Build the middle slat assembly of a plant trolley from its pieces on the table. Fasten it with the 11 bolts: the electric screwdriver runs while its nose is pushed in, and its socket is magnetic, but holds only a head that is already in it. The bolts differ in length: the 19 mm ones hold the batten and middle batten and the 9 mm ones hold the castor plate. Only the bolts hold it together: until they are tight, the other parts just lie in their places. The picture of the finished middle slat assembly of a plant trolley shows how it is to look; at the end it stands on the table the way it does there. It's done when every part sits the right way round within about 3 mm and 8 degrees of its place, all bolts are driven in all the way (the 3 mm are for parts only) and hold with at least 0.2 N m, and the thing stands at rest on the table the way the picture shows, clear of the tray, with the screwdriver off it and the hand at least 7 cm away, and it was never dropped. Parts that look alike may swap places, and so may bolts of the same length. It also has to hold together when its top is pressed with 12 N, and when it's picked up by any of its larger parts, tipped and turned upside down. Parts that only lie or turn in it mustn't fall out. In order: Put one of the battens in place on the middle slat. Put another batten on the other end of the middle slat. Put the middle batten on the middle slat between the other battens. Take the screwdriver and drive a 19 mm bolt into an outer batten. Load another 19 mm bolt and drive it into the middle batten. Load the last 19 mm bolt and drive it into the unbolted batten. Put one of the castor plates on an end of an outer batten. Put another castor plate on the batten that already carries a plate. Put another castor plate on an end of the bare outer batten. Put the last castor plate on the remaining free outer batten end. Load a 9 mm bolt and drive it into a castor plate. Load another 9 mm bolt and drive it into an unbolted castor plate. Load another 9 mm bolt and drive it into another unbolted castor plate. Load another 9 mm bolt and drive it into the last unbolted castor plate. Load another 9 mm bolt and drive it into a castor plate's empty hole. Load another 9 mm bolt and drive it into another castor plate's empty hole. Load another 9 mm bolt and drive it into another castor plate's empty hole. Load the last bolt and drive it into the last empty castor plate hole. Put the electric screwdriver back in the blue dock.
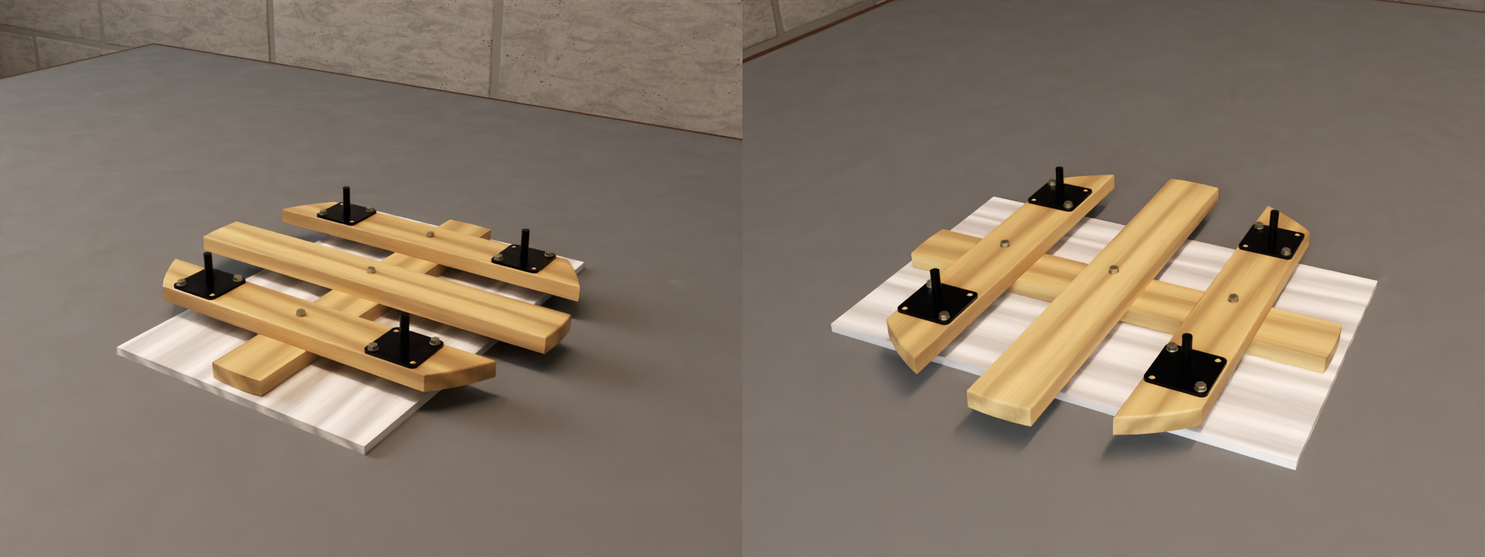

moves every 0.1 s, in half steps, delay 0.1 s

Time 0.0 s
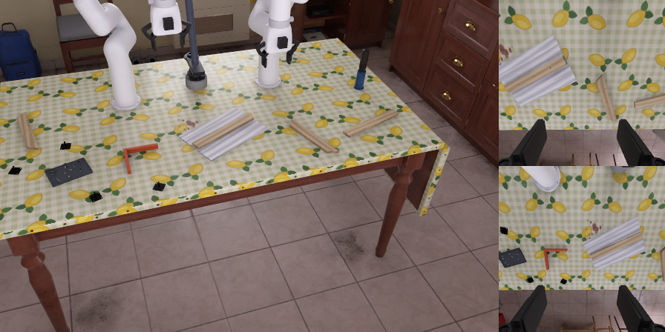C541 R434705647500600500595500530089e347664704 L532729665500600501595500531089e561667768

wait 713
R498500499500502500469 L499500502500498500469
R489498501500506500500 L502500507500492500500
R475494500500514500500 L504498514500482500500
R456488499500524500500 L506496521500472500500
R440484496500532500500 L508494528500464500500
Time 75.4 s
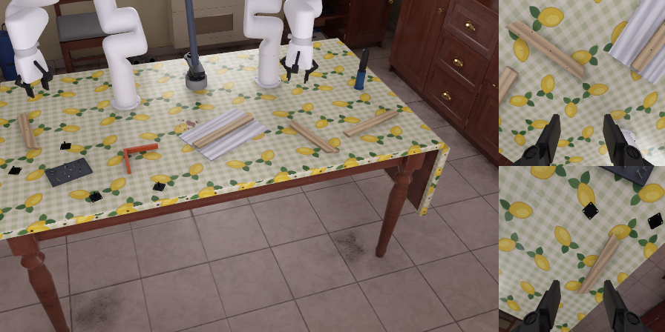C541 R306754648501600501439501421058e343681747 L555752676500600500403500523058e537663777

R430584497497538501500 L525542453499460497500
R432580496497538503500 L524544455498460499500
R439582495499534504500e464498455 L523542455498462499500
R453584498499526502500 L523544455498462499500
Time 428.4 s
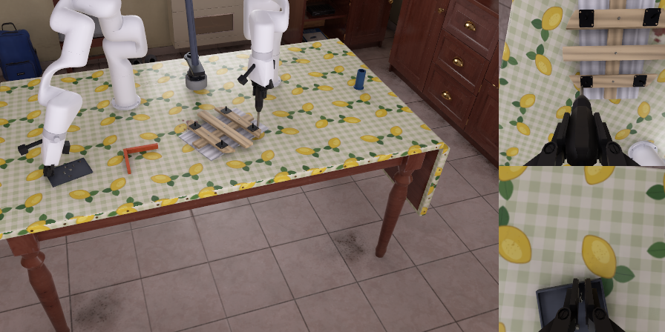C541 R327796582469594487461500592008e373673662 L517752650498600499433500574031e527660753

L499502502
L497500501
L497500501
L497502501
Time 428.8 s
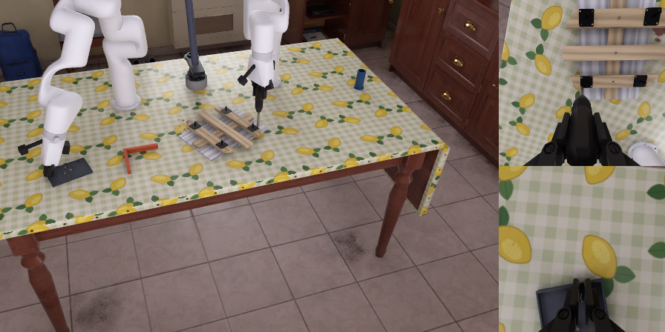C541 R327796582469594487461500592007e373673662 L517753651498600498433500574031e527660753

R500504500500500500495 L500502500
hold
hold
hold
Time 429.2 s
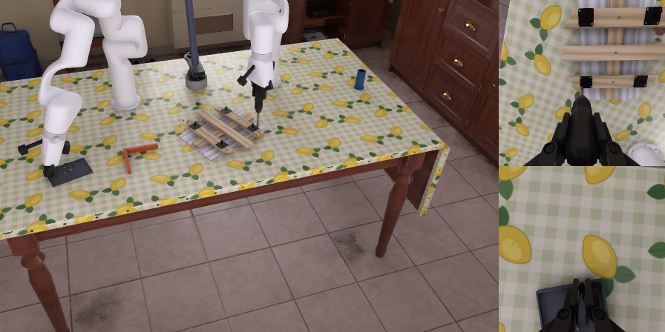C541 R327796582469594487461500592007e373673662 L516754651499600499433500574031e527660753

R499504502500500500494
hold
hold
hold
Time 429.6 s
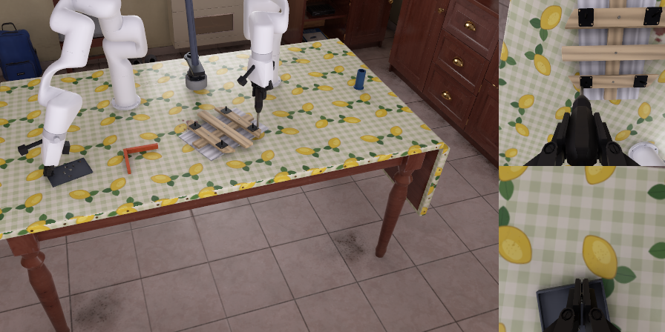C541 R327796582469594486461501592001e373673662 L516754651498600499433500574031e527660753

hold
hold
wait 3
Re525506493
hold
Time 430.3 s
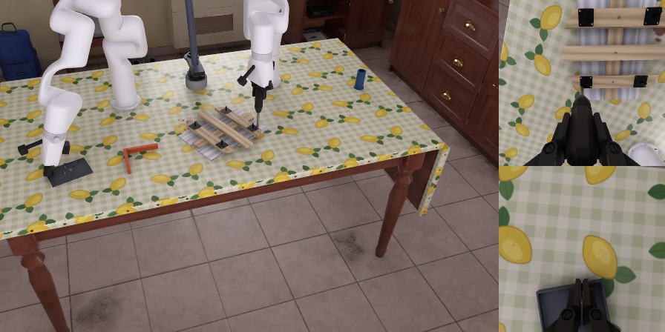C541 R327796582469594486461501592001e375673662 L516754651498600499433500574031e527660753

hold
hold
hold
hold
hold
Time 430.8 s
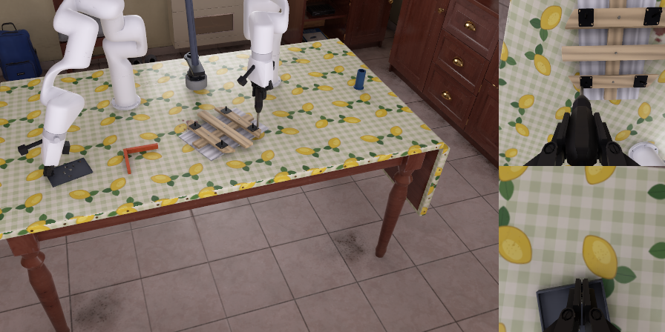C541 R327796582469594486461501592001e376674661 L516754651498600499433500574031e527660753

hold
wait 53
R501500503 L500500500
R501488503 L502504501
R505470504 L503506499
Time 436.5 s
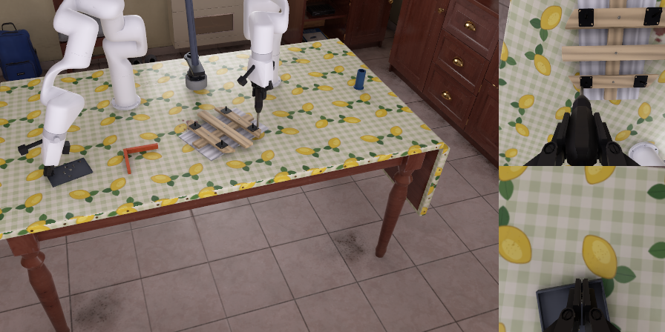C541 R327796582469594486461500592001e376673661 L516754651498600498433500574031e527660753

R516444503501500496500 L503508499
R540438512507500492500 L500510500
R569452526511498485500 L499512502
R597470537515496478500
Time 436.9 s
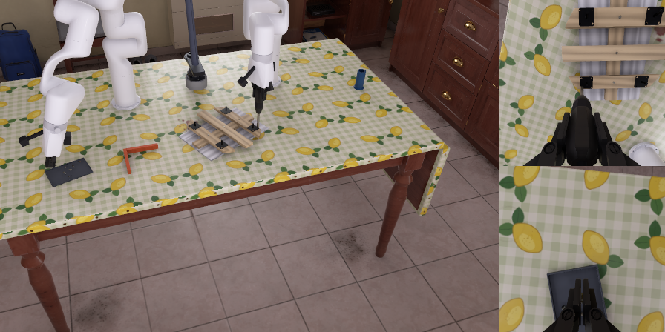C541 R334785585474596489460500592002e376667672 L517755650498600499433500574031e527660752

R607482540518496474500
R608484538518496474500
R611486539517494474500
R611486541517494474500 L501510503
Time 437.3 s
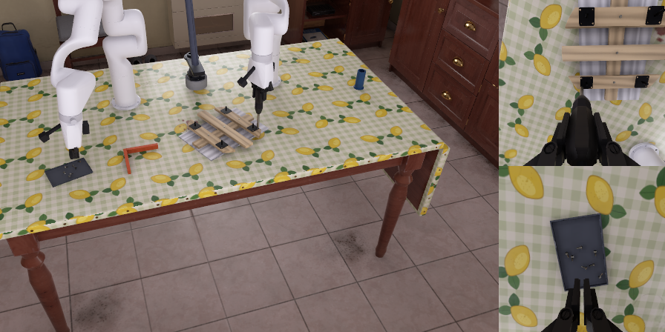C541 R353782592489599498457497590002e375664679 L517755650498600499433500574031e527660752

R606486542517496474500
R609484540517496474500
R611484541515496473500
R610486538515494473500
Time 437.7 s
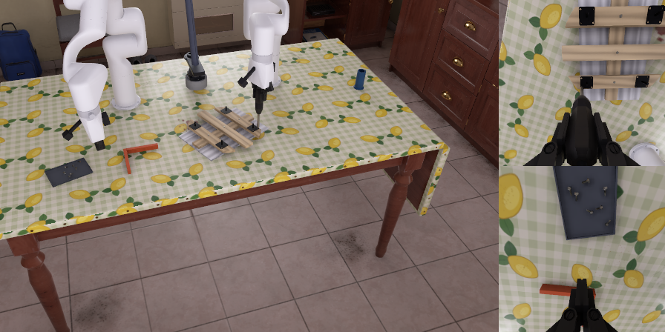C541 R378778601509599510453496588000e375662686 L517755650498600499433500574031e527660752

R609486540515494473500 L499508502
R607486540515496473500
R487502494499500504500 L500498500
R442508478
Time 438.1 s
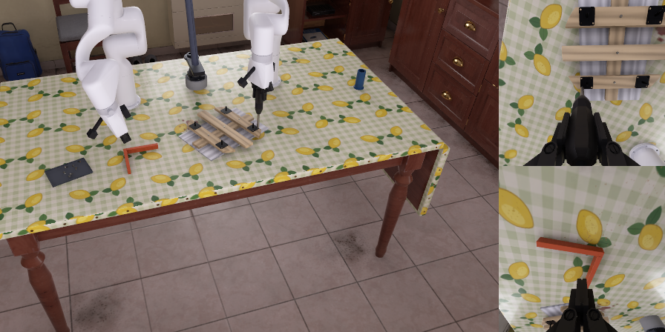C541 R396776608523596518450496586000e376662687 L517755650499600499433500574031e527660752

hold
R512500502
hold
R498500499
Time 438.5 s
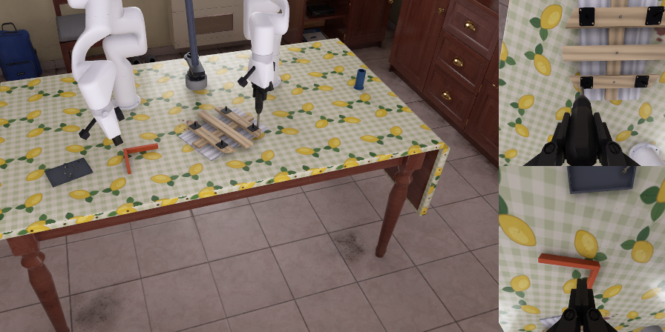C541 R387777605516598514451495587000e376662687 L517754650498600499433500574031e527660752

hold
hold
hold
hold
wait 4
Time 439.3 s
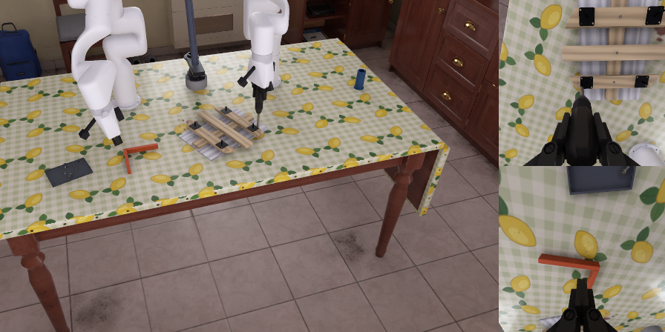C541 R387777605516598514451495587000e376662687 L517754650498600499433500574031e527660752

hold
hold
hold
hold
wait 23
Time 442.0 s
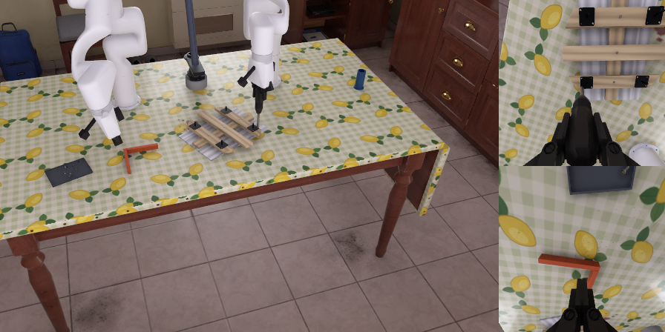C541 R387777605516598514451495587000e376662687 L517754650498600499433500574031e527660752

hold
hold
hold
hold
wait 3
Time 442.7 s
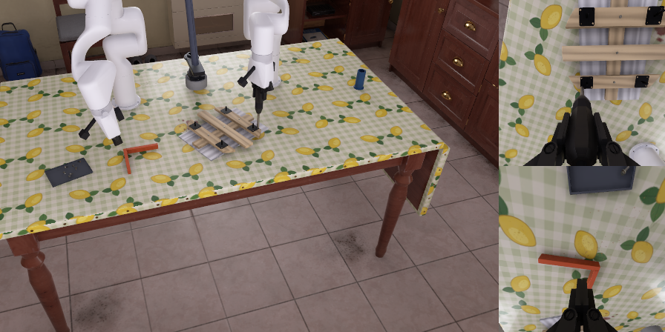C541 R387777605516598514451495587000e376662687 L517754650498600499433500574031e527660752

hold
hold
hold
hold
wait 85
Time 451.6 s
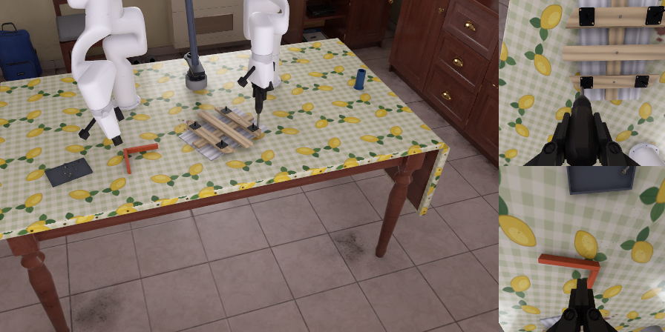C541 R387777605516598514451495587000e376662687 L517754650498600499433500574031e527660752

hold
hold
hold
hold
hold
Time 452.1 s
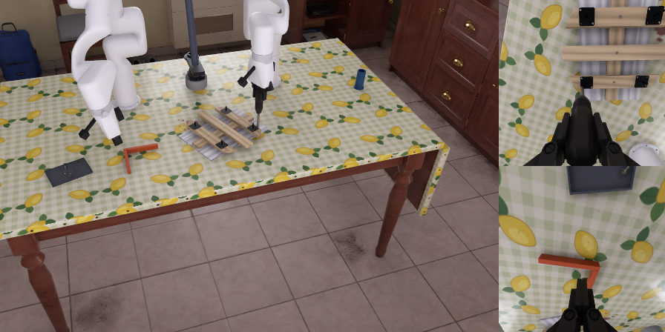C541 R387777605516598514451495587000e376662687 L517754650498600499433500574031e527660752

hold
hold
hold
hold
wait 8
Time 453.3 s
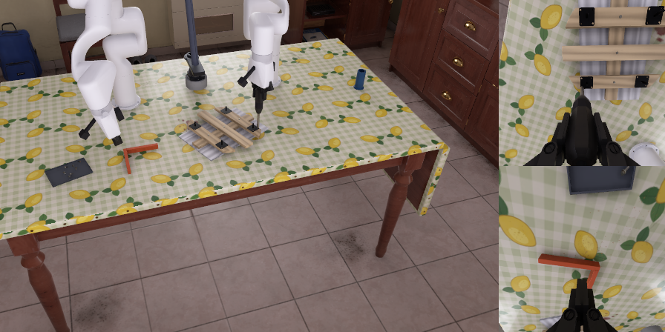C541 R387777605516598514451495587000e376662687 L517754650498600499433500574031e527660752

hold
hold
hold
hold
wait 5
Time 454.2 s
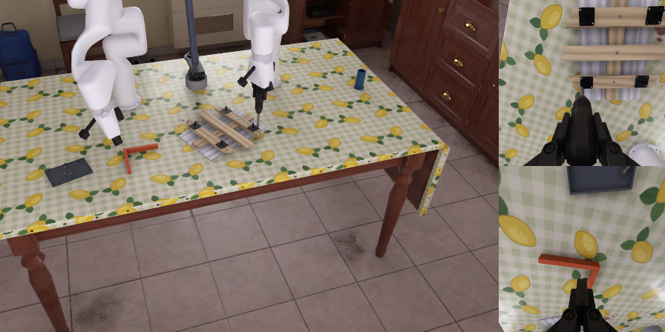C541 R387777605516598514451495587000e376662687 L517754650498600499433500574031e527660752

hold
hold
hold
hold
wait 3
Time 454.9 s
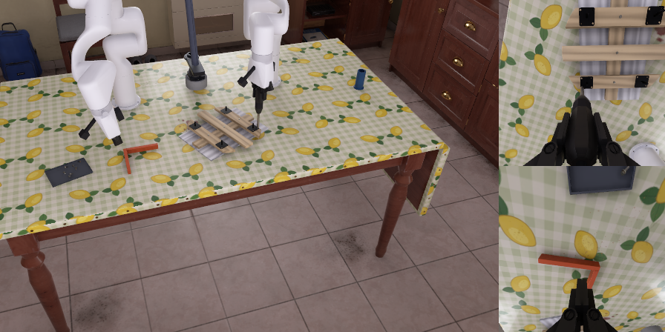C541 R387777605516598514451495587000e376662687 L517754650498600499433500574031e527660752

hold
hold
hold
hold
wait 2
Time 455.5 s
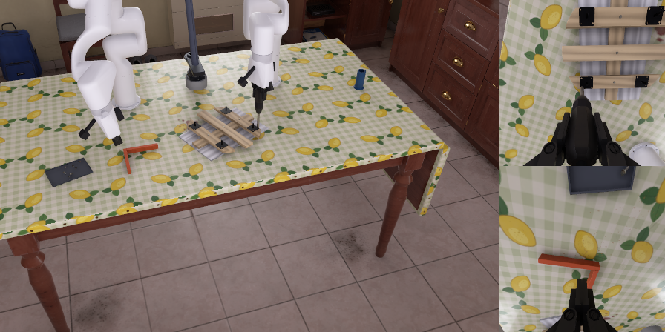C541 R387777605516598514451495587000e376662687 L517754650498600499433500574031e527660752

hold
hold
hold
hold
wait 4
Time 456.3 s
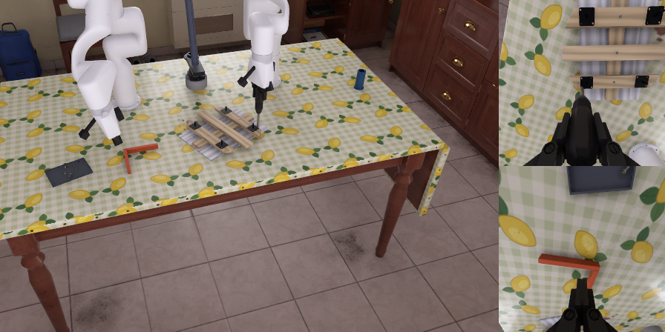C541 R387777605516598514451495587000e376662687 L517754650498600499433500574031e527660752

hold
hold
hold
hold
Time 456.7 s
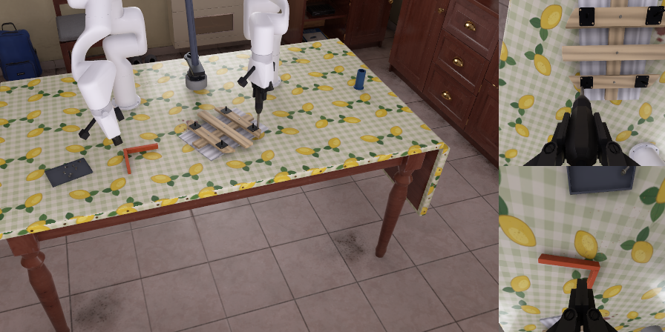C541 R387777605516598514451495587000e376662687 L517754650498600499433500574031e527660752

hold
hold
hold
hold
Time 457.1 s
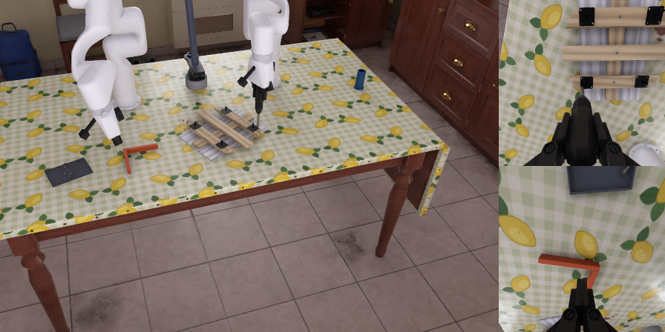C541 R387777605516598514451495587000e376662687 L517754650498600499433500574031e527660752

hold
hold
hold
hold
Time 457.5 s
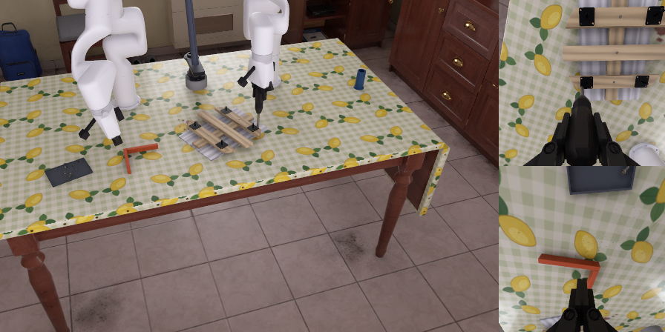C541 R387777605516598514451495587000e376662687 L517754650498600499433500574031e527660752

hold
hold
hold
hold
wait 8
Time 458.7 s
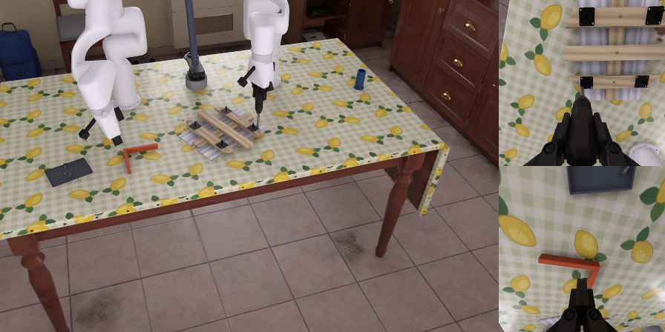C541 R387777605516598514451495587000e376662687 L517754650498600499433500574031e527660752

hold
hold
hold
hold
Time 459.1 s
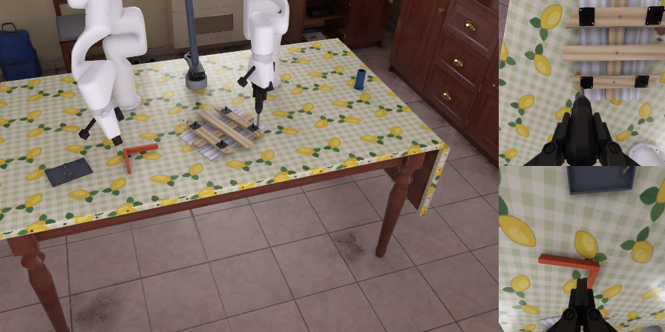C541 R387777605516598514451495587000e376662687 L517754650498600499433500574031e527660752

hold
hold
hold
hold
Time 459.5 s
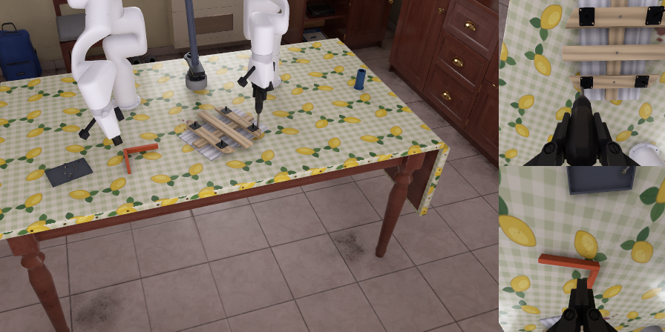C541 R387777605516598514451495587000e376662687 L517754650498600499433500574031e527660752

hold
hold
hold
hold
